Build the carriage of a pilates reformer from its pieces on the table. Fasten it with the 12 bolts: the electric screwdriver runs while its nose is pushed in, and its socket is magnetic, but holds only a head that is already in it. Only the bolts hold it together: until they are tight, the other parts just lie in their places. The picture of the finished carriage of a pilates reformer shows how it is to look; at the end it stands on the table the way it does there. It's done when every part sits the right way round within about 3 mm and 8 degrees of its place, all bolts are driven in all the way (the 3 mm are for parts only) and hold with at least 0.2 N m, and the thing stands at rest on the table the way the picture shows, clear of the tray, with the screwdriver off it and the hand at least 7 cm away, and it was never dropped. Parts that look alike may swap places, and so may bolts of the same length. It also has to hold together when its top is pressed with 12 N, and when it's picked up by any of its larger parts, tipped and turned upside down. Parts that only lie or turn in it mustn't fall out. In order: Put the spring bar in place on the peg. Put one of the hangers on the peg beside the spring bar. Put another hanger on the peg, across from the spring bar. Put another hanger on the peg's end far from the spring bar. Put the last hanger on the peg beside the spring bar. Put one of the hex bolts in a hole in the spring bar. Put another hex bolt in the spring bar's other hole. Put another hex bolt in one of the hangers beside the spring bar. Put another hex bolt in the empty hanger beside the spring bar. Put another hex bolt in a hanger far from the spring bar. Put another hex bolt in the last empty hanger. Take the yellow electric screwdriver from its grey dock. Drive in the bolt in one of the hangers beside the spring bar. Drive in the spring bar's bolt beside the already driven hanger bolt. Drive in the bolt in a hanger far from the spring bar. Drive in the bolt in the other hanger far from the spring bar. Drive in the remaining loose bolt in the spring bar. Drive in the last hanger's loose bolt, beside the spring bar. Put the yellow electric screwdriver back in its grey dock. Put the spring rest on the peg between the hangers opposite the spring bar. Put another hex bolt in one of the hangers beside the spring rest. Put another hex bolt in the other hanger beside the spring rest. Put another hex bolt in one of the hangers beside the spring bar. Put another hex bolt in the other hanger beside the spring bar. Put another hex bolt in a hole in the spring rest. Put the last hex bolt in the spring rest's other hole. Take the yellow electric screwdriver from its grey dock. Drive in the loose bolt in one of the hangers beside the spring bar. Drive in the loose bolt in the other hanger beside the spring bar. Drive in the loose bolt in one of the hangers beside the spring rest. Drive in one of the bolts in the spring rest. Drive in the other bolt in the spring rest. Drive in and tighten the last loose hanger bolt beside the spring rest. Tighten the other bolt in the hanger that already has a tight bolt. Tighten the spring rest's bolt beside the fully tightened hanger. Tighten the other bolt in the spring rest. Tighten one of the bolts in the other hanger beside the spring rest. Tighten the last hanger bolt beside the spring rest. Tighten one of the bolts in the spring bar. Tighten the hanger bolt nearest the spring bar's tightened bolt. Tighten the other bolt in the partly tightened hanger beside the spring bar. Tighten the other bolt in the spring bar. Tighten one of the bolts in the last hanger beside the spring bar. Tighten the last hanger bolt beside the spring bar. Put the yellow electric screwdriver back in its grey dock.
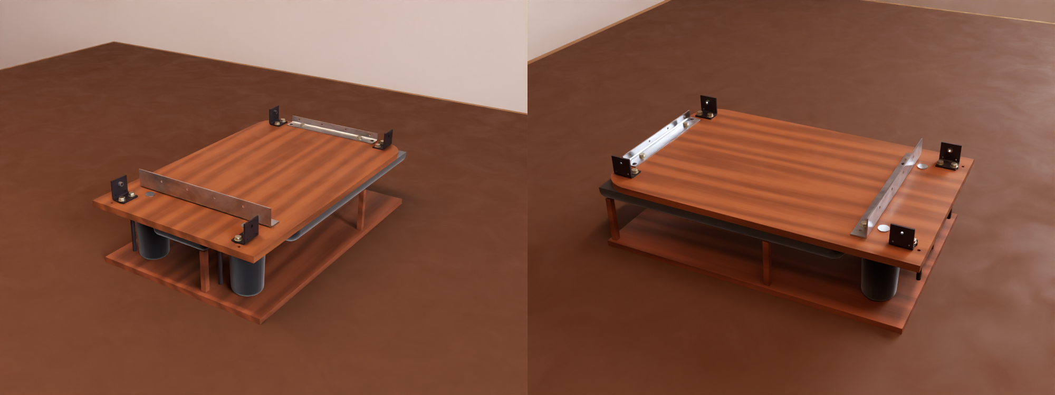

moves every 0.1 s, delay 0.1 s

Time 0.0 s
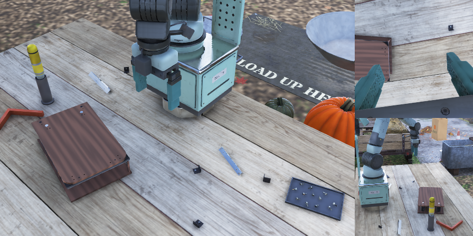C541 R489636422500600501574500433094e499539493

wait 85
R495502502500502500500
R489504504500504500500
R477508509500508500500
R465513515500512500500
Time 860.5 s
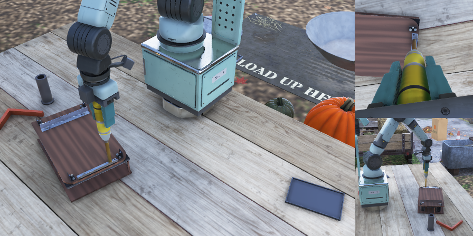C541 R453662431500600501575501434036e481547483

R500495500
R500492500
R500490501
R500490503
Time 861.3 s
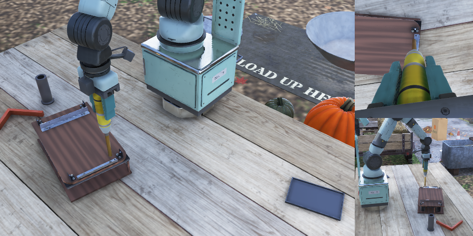C541 R453658433499600501575501434036e483545487

R503504508
R502505505
R501504502
R500502500
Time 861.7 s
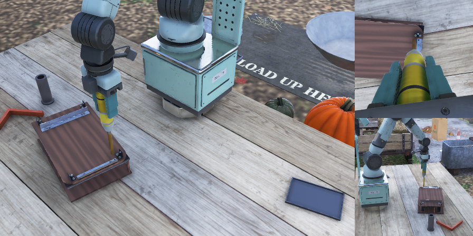C541 R454660436499600501575501433036e483544488

hold
hold
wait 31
R502499501
R505499502
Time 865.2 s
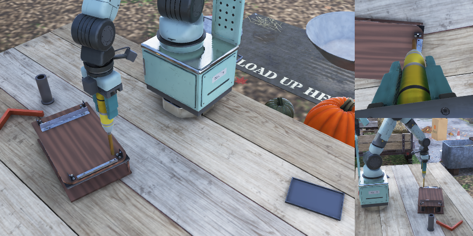C541 R454660436500600501575501433036e483544488

R506500502500500499500
R506500502
R503500502
hold
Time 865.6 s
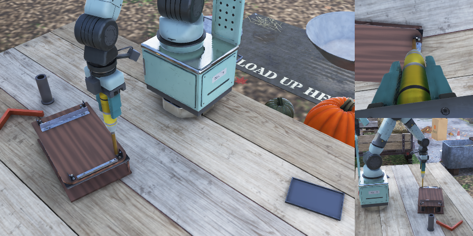C541 R457660437500600501575500434036e484544488

R500499500
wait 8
R500499501499500500500
hold
hold
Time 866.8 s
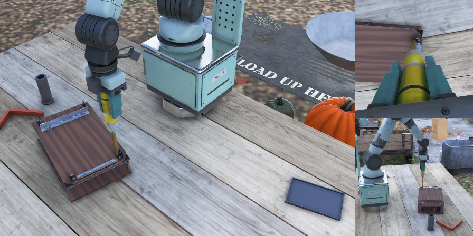C541 R457660438500600500575500433036e484544489

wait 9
R500500500
R500501500
R500501500
R500500500
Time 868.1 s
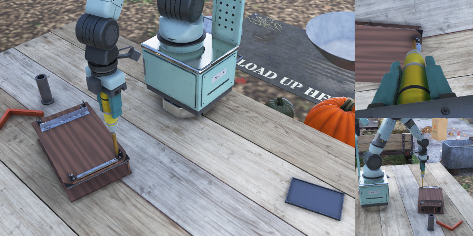C541 R457661438500600500575500433036e484544489

R500499500500495500500
R500499500500487500500
R499499501500481500500
R499499501500480500500
